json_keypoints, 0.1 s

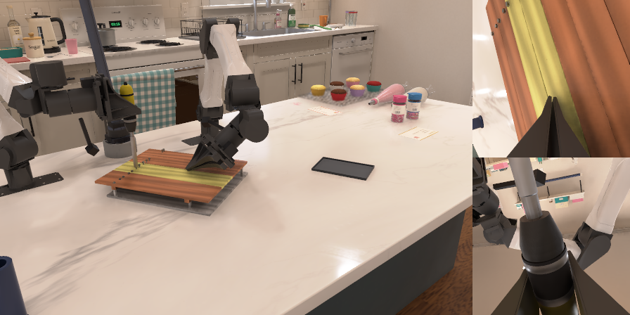R 245 -39 954, 17 98 2, -98 17 0, 32. L 353 45 814, -20 -76 -62, 16 60 -79, 2. Camera 1176 -420 1209, -75 55 -37, 60 80 -3
{"right": {"points": [224.2, -156.6, 952.1, 270.5, -43.0, 954.1, 219.8, -34.0, 954.2]}, "left": {"points": [376.6, 136.0, 887.9, 354.6, 51.0, 805.3, 351.1, 38.1, 822.4]}}

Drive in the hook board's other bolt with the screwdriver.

{"right": {"points": [224.7, -156.1, 951.2, 265.9, -41.5, 953.2, 225.0, -34.3, 953.3]}, "left": {"points": [376.6, 136.0, 888.0, 354.6, 51.2, 805.4, 351.1, 38.3, 822.4]}}
